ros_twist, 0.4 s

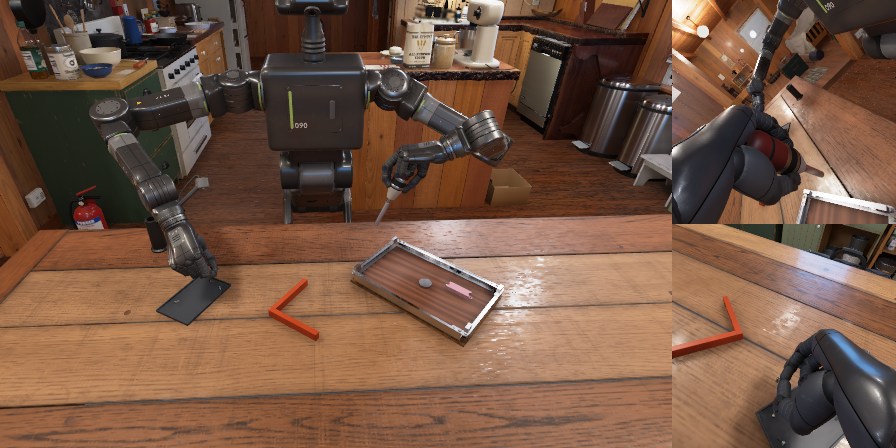R 479 -239 70, -9 46 -89, 99 17 -1, 0, tips 17 40 106, 19 52 108, 7 45 63, -10 43 56, -22 42 51. L 358 193 226, 1 -39 -92, 20 90 -38, 28, tips 15 -24 124, 23 -67 125, 6 -67 125, -10 -43 56, -22 -42 51. Base. Camera 1194 1 658, -84 5 -54, 5 100 0

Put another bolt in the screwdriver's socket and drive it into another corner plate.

right_twist: {linear: {x: -0.002, y: 0.073, z: 0.049}, angular: {x: 0.62, y: 0.15, z: 0.31}}
right_gripper: {position: 0.000}
right_thumb: {thumb_x: 0.000, thumb_y: 0.000, thumb_z: 0.000}
right_index: {index_x: 0.000, index_y: 0.000, index_z: 0.000}
right_middle: {middle_x: 0.000, middle_y: 0.000, middle_z: 0.000}
right_ring: {ring_x: 0.000, ring_y: 0.000, ring_z: 0.000}
right_little: {little_x: 0.000, little_y: 0.000, little_z: 0.000}
left_twist: {linear: {x: 0.063, y: -0.202, z: 0.042}, angular: {x: -0.12, y: 0.08, z: 0.47}}
left_gripper: {position: 0.013}
left_thumb: {thumb_x: 0.000, thumb_y: 0.000, thumb_z: 0.000}
left_index: {index_x: 0.000, index_y: 0.000, index_z: 0.000}
left_middle: {middle_x: 0.000, middle_y: 0.000, middle_z: 0.000}
left_ring: {ring_x: 0.000, ring_y: 0.000, ring_z: 0.000}
left_little: {little_x: 0.000, little_y: 0.000, little_z: 0.000}
cmd_vel: {linear: {x: 0.000, y: 0.000}, angular: {z: 0.000}}
